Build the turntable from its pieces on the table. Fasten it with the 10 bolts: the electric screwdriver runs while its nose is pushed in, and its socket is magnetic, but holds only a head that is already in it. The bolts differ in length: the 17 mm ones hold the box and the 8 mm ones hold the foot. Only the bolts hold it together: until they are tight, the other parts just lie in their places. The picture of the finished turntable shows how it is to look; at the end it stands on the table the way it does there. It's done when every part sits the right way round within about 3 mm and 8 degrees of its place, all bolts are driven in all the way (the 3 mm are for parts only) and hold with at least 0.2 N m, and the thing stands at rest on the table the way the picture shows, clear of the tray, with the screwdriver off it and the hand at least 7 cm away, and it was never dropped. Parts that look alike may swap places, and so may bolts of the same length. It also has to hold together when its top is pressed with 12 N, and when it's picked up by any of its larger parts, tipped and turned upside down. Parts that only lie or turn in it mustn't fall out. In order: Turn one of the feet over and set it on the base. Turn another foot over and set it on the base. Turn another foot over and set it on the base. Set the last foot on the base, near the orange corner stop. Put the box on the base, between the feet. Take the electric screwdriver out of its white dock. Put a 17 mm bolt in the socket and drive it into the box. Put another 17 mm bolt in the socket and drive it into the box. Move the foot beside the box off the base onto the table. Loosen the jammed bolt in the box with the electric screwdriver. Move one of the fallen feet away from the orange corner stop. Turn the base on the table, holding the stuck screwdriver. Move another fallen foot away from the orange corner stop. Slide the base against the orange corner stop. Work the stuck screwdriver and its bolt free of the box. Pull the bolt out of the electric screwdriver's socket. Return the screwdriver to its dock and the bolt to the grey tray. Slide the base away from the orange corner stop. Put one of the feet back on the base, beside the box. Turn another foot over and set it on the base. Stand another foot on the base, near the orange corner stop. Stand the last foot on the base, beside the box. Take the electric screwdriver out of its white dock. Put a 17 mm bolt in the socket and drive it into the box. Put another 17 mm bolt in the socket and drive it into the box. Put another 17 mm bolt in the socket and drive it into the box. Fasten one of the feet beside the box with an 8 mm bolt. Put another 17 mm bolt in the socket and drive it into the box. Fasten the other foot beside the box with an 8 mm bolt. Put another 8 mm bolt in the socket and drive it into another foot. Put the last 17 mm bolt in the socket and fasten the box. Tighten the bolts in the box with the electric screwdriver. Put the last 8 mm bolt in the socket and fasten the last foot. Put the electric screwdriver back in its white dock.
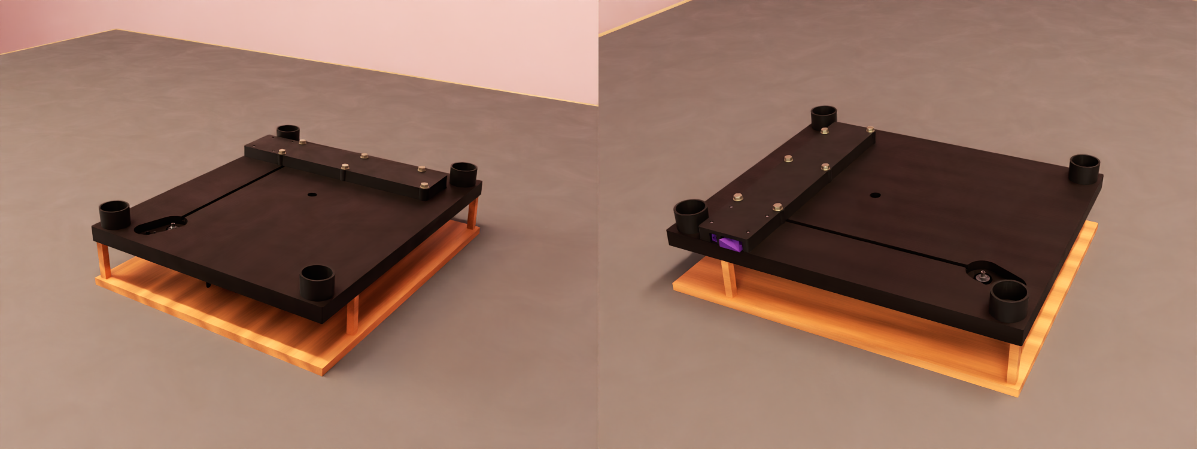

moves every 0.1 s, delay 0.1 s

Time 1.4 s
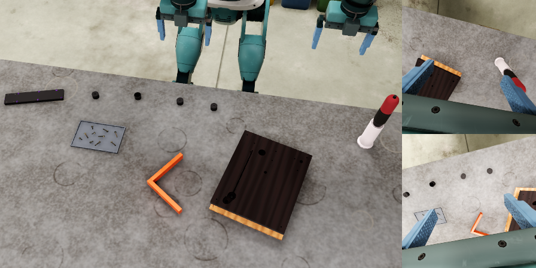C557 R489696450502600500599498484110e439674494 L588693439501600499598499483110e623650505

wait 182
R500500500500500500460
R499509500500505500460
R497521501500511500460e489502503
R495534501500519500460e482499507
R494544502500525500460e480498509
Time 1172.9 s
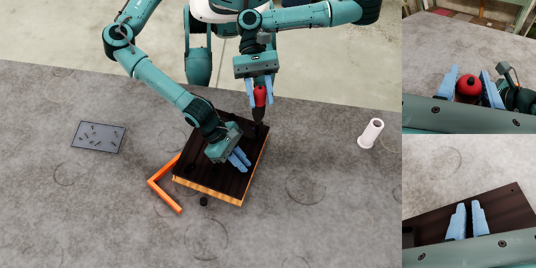C557 R533753385560570462449498414011e445702454 L541704401512539409401512492034e606677462

hold
hold
hold
hold
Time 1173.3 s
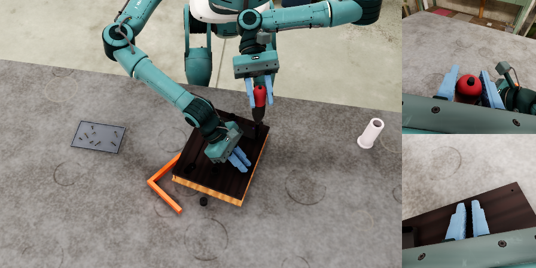C557 R533753385560570462449497414011e445702454 L541704401512539409401512492034e606677462

hold
hold
hold
hold
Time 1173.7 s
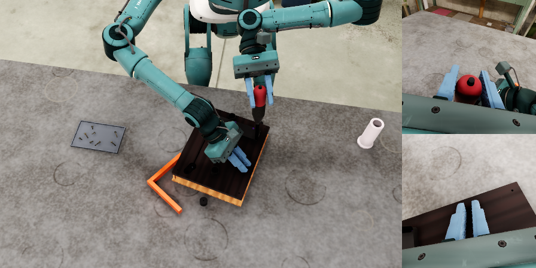C557 R533753385560570462449497414011e445702454 L541704401512539409401512492034e606677462

hold
hold
hold
hold
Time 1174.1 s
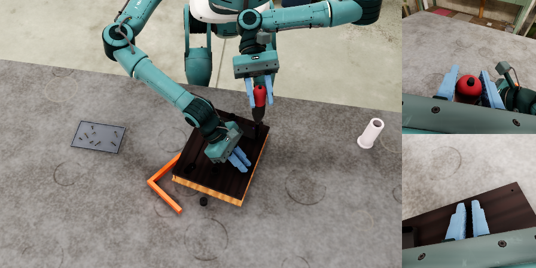C557 R533753385560570462449497414011e445702454 L541704401512539409401512492034e606677462

hold
hold
hold
hold
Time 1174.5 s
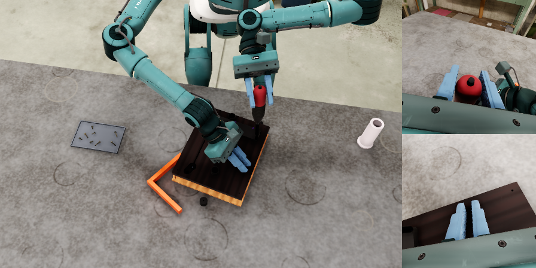C557 R533753385560570462449497414011e445702454 L541704400512539409401512492035e606677462

hold
hold
hold
hold
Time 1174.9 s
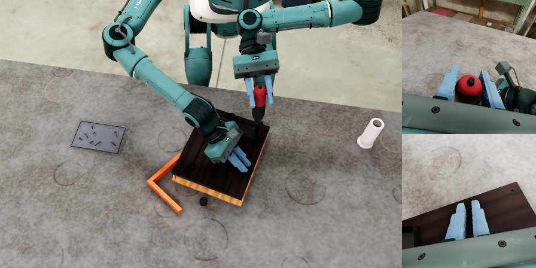C557 R533753385560570462449497414011e445702454 L541704401512539409401512492034e606677462

hold
hold
hold
hold
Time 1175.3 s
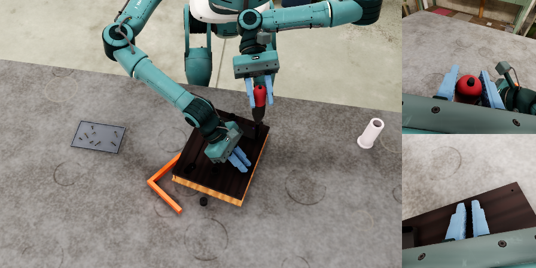C557 R533753385560570462449497414011e445702454 L541704401512539409401512492034e606677462

hold
hold
hold
hold
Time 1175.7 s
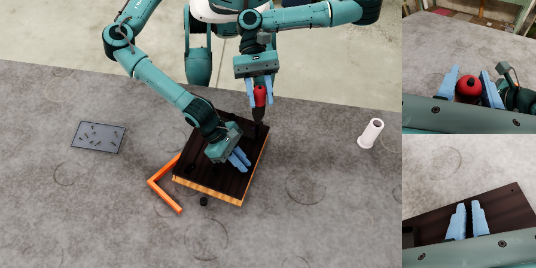C557 R533753385560570462449497414011e445702454 L541704400512539409401511492034e606677462

hold
hold
hold
hold
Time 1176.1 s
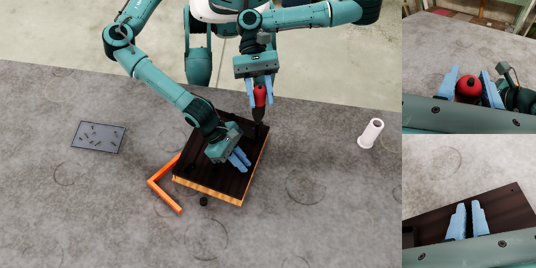C557 R533753385560570462449497414011e445702454 L541704400512539409401511492034e606677462

hold
hold
hold
hold
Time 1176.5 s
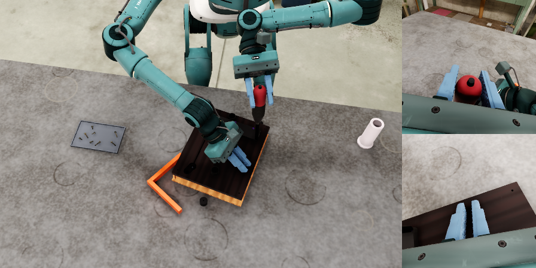C557 R533753385560570462449498414011e445702454 L541704400512539409401512492034e606677462

hold
hold
hold
hold
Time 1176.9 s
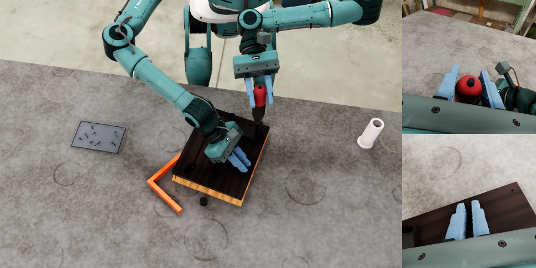C557 R533753385560570462449497414011e445702454 L541704401512539409401511492034e606677462

hold
hold
hold
hold
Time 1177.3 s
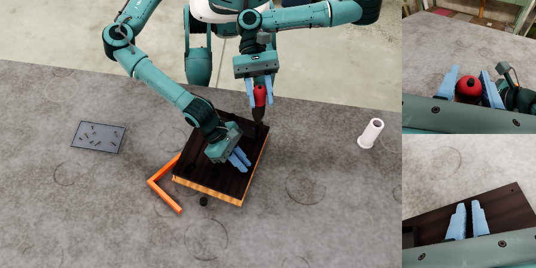C557 R533753385560570462449497414011e445702454 L541704401512539409401512492034e606677462

hold
hold
hold
hold
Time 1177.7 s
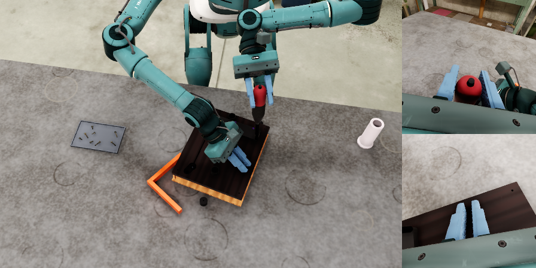C557 R533753385560570462449497414011e445702454 L541704401512539409401512492034e606677462

hold
hold
hold
hold
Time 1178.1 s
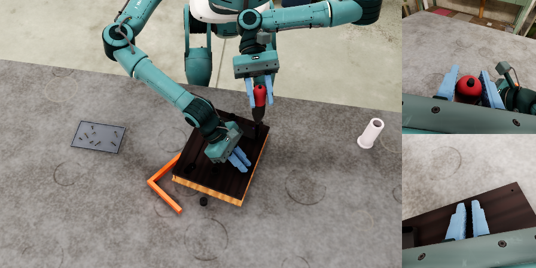C557 R533753385560570462449497414011e445702454 L541704400512539409401512492034e606677462

hold
hold
hold
hold
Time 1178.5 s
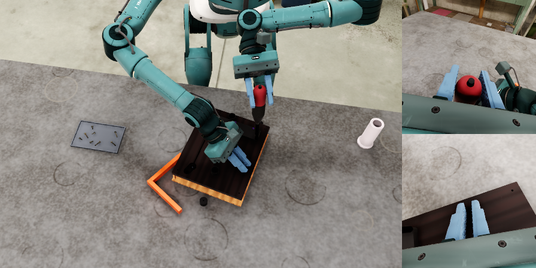C557 R533753385560570462449497414011e445702454 L541704401512539409401512492035e606677462

hold
hold
hold
hold
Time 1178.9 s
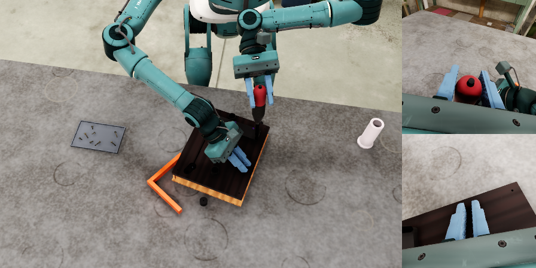C557 R533753385560570462449497414011e445702454 L541704401512540409401512492034e606677462

hold
hold
hold
hold
